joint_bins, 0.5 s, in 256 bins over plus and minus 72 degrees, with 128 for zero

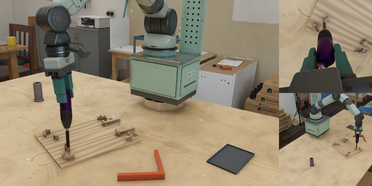R joints -7 49 -11 80 17 55 57, 568 -14 198, -4 9 -100, -93 -38 0, 34. Camera 1094 614 485, -78 -53 -33, -57 82 2

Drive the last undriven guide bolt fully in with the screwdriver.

128 128 128 128 128 128 128 0
